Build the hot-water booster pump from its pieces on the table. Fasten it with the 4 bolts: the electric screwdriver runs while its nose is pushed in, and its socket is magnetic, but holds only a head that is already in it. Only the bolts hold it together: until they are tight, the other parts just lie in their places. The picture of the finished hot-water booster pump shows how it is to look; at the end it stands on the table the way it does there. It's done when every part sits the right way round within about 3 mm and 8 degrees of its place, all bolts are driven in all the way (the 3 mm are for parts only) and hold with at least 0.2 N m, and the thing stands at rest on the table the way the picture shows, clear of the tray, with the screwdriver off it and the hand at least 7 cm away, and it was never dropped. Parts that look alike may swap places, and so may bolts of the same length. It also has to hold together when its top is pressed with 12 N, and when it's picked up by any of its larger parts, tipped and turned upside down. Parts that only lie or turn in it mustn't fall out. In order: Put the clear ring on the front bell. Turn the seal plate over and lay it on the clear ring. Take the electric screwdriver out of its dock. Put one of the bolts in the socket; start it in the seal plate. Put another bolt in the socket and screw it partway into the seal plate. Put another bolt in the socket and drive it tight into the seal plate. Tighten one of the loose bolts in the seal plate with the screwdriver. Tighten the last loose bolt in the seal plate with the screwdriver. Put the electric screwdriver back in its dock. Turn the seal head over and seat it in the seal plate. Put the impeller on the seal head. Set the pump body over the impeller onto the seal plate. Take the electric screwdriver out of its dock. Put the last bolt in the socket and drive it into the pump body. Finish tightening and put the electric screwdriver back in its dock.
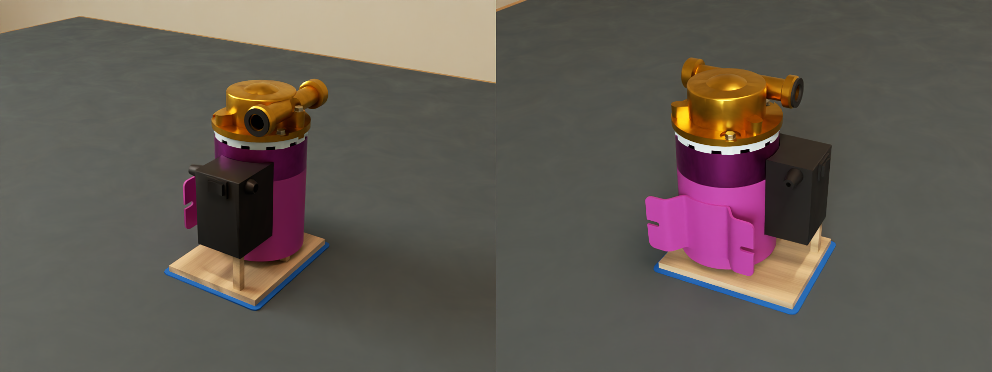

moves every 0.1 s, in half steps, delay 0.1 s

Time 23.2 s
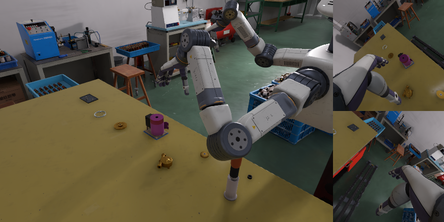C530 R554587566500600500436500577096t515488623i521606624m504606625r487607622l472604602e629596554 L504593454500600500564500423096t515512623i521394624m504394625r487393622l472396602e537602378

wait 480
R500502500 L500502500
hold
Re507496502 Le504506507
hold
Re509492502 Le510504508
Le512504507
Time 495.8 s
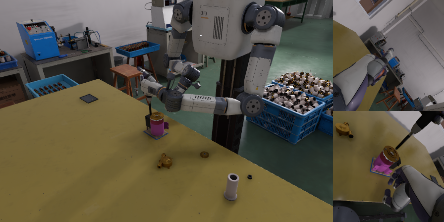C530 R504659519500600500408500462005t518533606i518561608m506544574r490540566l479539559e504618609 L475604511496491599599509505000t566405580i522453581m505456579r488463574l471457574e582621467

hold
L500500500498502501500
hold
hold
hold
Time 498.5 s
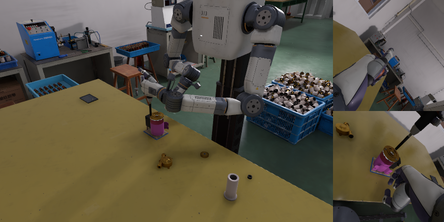C530 R504659519500600500408500462005t518533606i518561608m506544574r490540566l479539559e504618609 L475605511496492600599509504000t566405580i522453581m505456580r488463574l471457574e582621467

L499506498
L499508498
hold
hold
hold
hold
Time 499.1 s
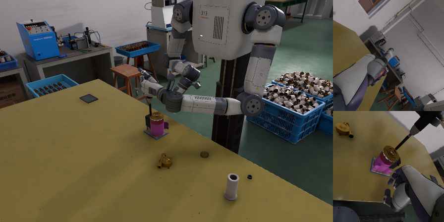C530 R504659519500600500408500462005t518533606i518561608m506544574r490540566l479539559e504618609 L475605511496492600599509504000t566405580i522453581m505456580r488463574l471457574e582621467

L499508498
hold
hold
hold
L499508498
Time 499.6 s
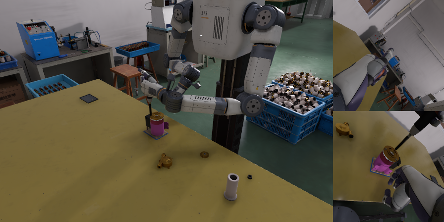C530 R504659519500600500408500462005t518533606i518561608m506544574r490540566l479539559e504618609 L475605511496492600599509504000t566405580i522453581m505456580r488463574l471457574e582621467

hold
hold
hold
hold
hold
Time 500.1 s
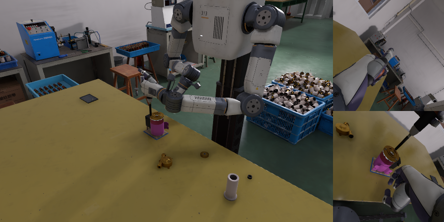C530 R504659519500600500408500462005t518533606i518561608m506544574r490540566l479539559e504618609 L475605511496492600599509504000t566405580i522453581m505456580r488463574l471457574e582621467

hold
hold
hold
Le497514557
L500508500
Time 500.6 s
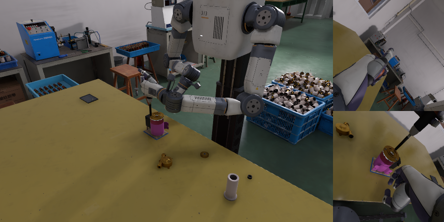C530 R504659519500600500408500462005t518533606i518561608m506544574r490540566l479539559e504618609 L475605511496492600599509504000t566405580i522453581m505456580r488463574l471457574e582622470

L501510502
hold
hold
L499510498
hold
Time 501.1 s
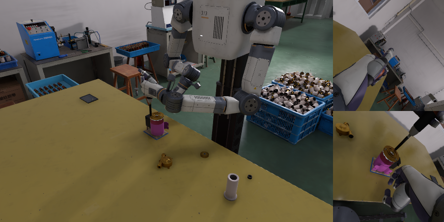C530 R504659519500600500408500462005t518533606i518561608m506544574r490540566l479539559e504618609 L476606511496492600599510504000t566405580i522453581m505456580r488463574l471457574e582623474

hold
L499510498
hold
hold
hold
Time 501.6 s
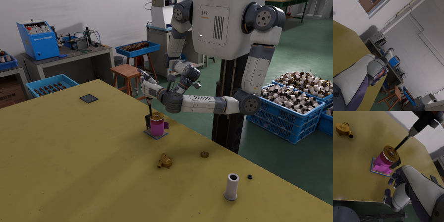C530 R504659519500600500408500462005t518533606i518561608m506544574r490540566l479539559e504618609 L475606511496492600599510504000t566405580i522453581m505456580r488463574l471457574e582623474

L499510498
hold
L499510498
hold
L500510500
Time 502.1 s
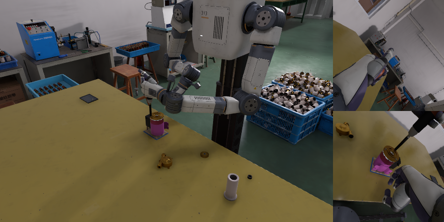C530 R504659519500600500408500462005t518533606i518561608m506544574r490540566l479539559e504618609 L476606511496492600599510504000t566405580i522453581m505456580r488463574l471457574e582623474

hold
L499510498
L499510498
hold
L499510498
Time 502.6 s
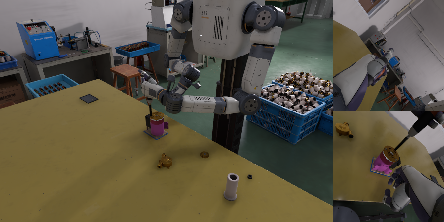C530 R504659519500600500408500462005t518533606i518561608m506544574r490540566l479539559e504618609 L476607511496492600599510504000t566405580i522453581m505456580r488463574l471457574e582623474

hold
L499510498
hold
L499512498
hold
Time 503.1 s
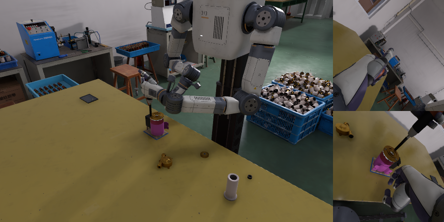C530 R504659519500600500408500462005t518533606i518561608m506544574r490540566l479539559e504618609 L476607511496492600599510504000t566405580i522453581m505456580r488463574l471457574e582623474

L499510498
hold
hold
L499510498
hold
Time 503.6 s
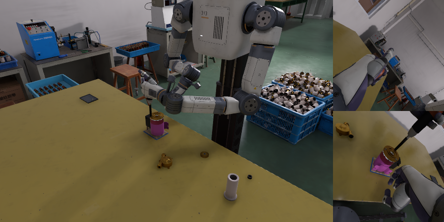C530 R504659519500600500408500462005t518533606i518561608m506544574r490540566l479539559e504618609 L476607511496492600599510504000t566405580i522453581m505456580r488463574l471457574e582623474

hold
L499510498
hold
hold
L500510500
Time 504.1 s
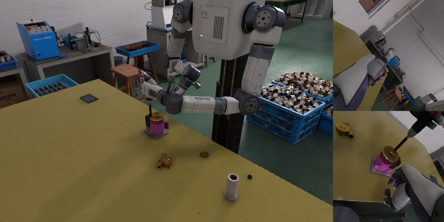C530 R504659519500600500408500462005t518533606i518561608m506544574r490540566l479539559e504618609 L475607511496492600599510505000t566405580i522453581m505456580r488462575l471457574e582623474

Li500501496r500500495
hold
hold
Le495508543
L499506498
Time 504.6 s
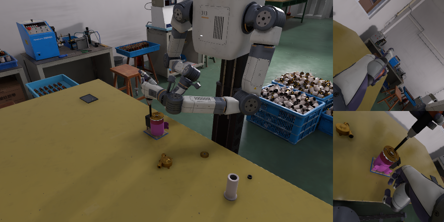C530 R504659519500600500408500462005t518533606i518561608m506544574r490540566l479539559e504618609 L476607511496493600599510505000t566406580i522453581m505456580r489463574l472457574e582623475

L500502500e501502510
L499496498e505498480
L499492496e506496478
L499490496e505496480
L500486500e503496481
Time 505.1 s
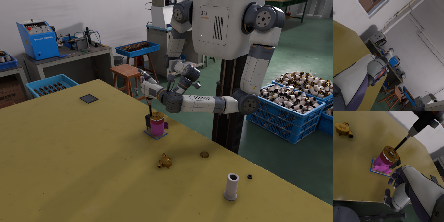C530 R504659519500600500408500462005t518533606i518561608m506544574r490540566l479539559e504618609 L475606511496492600600509504000t566405580i522453581m505456579r488463574l471457574e582623476

L500480500e504494476
L501478498r500499495e503494474
L501478498e501494475
L500480500e503494474
L501484502e502492477
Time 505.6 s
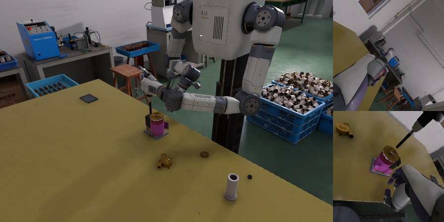C530 R504659519500600500408500462005t518533606i518561608m506544574r490540566l479539559e504618609 L475601511496491600600509504000t566405580i522453581m505456579r488463574l471458574e582622470

L501488502e502492477
L501494502
hold
hold
hold
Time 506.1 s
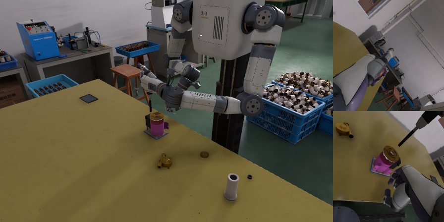C530 R504659519500600500408500462005t518533606i518561608m506544574r490540566l479539559e504618609 L475599511496491600600509504000t566405580i522453581m505456579r488463574l471458574e582621467

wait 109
L509498495500494500500
L520496490500488500500
L536494486500482500500
L543494484500480500500
L540502487500482500500
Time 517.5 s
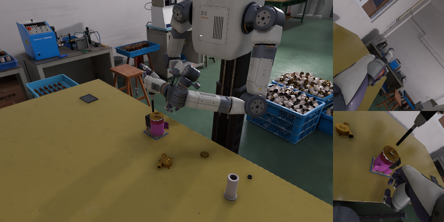C530 R504659519500600500408500462005t518533606i518561608m506544574r490540566l479539559e504618609 L480598509487491599599509514000t566405580i522453581m505456579r488463574l471458574e592623468

L531512491500486500500
L517518495498490501500
L505522496
L499516498500500500500
hold
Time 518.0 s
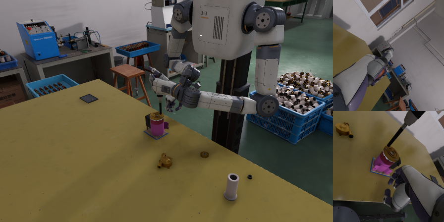C530 R504659519500600500408500462005t518533606i518561608m506544574r490540566l479539559e504618609 L485602507478491597597509523000t566405580i522453581m505456579r488463574l471458574e599624471

hold
hold
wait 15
L500502500
L500504500
L500506500
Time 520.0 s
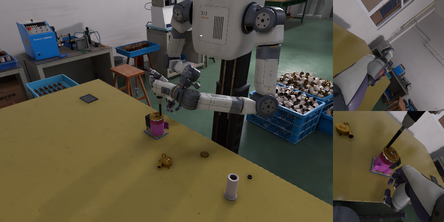C530 R504659519500600500408500462005t518533606i518561608m506544574r490540566l479539559e504618609 L485603507478490597597509523000t566405580i522453581m505456579r488463574l471458574e599624471

L500504500
L502504499
L502504499
L502504499
L500502500
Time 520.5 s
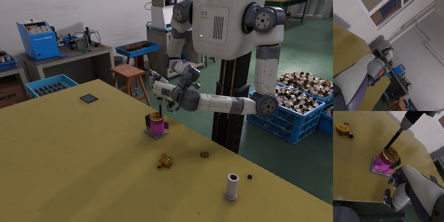C530 R504659519500600500408500462005t518533606i518561608m506544574r490540566l479539559e504618609 L485604507478490597597509523000t566405580i522453581m505456579r488463574l471458574e600624472

L500502500
hold
L500500500
hold
hold
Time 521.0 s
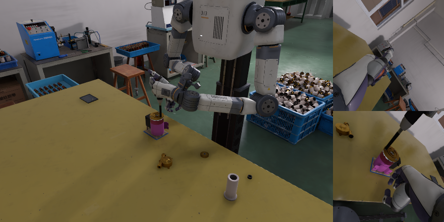C530 R504659519500600500408500462005t518533606i518561608m506544574r490540566l479539559e504618609 L485604507478491597597509522000t566405580i522453581m505456579r488463574l471458574e600624472

hold
hold
hold
hold
hold
